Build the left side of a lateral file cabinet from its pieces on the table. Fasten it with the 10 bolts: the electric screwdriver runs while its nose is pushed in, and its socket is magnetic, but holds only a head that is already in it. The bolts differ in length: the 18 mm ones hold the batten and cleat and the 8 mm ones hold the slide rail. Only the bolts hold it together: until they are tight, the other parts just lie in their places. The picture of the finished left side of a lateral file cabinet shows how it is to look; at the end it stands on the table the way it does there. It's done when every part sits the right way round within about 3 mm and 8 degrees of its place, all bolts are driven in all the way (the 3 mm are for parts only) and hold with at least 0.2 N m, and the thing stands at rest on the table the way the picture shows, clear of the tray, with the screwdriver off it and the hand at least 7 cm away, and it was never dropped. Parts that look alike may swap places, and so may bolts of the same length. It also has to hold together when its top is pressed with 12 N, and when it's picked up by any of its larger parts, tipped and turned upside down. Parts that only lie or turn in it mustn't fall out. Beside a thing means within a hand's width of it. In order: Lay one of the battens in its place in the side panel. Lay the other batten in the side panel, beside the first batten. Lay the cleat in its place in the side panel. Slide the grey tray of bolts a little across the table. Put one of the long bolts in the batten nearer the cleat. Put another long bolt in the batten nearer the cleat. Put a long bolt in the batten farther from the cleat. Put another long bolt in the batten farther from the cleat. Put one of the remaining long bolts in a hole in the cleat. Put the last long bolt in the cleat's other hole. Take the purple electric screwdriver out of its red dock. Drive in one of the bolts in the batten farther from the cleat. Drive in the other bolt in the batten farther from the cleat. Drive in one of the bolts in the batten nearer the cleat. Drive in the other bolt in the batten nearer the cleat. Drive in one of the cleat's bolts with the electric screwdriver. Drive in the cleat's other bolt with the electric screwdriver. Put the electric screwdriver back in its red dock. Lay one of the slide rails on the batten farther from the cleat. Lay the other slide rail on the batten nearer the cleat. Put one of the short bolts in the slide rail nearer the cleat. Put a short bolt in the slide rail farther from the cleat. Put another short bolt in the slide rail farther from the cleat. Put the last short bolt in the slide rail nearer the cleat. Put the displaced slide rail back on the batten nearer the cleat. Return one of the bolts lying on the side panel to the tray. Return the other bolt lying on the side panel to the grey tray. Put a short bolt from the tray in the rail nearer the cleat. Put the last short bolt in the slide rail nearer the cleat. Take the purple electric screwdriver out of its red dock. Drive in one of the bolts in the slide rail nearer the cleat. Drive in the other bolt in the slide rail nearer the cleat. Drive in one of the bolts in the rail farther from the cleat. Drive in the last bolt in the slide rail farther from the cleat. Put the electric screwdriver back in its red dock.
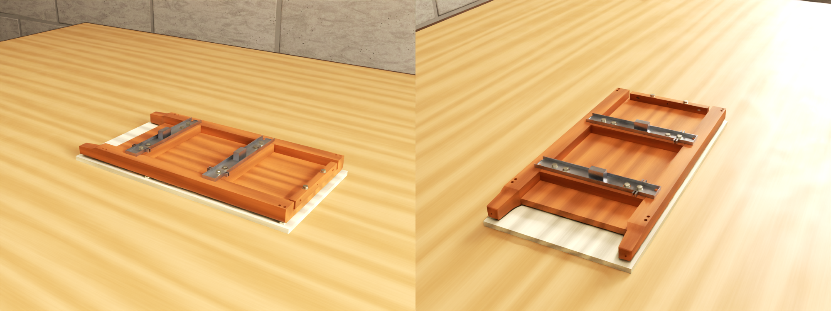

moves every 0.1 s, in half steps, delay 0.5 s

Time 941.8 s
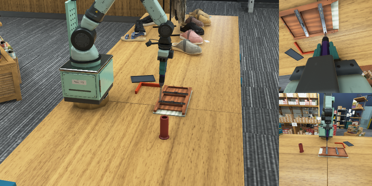C524 R523669688494600502474500403027e476547697

hold
R498498500
R496496500
R496492500
R500492500
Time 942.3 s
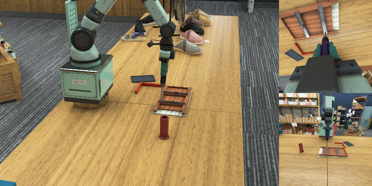C524 R525669688494600502474500403027e478548696

R506494500
R510496500
R508500498
R506504498
hold
